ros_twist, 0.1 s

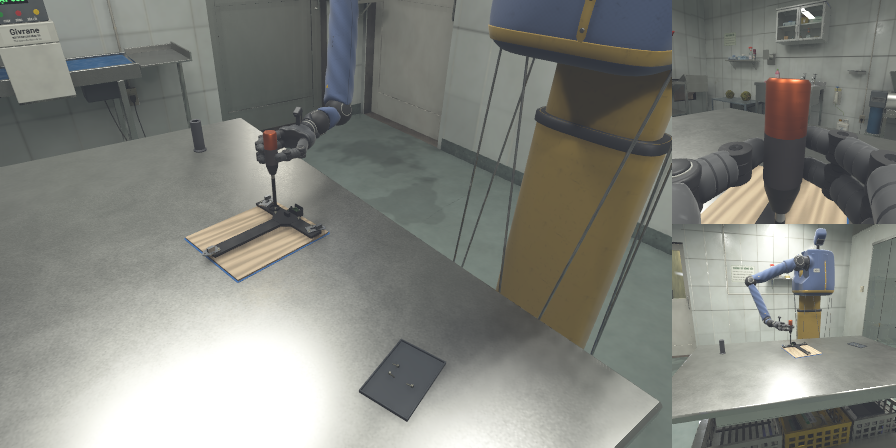R 580 -470 184, 86 51 0, 51 -86 -1, 27, tips 0 -26 176, 15 24 177, -15 24 178. Base. Camera 1064 524 669, -48 -69 -54, -82 57 0

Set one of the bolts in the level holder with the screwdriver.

twist: {linear: {x: -0.001, y: 0.005, z: 0.007}, angular: {x: 0.00, y: 0.00, z: 0.00}}
gripper: {position: 0.012}
thumb: {thumb_x: 0.000, thumb_y: 0.000, thumb_z: 0.000}
index: {index_x: 0.000, index_y: 0.000, index_z: 0.000}
middle: {middle_x: 0.000, middle_y: 0.000, middle_z: 0.000}
cmd_vel: {linear: {x: 0.000, y: 0.000}, angular: {z: 0.00}}
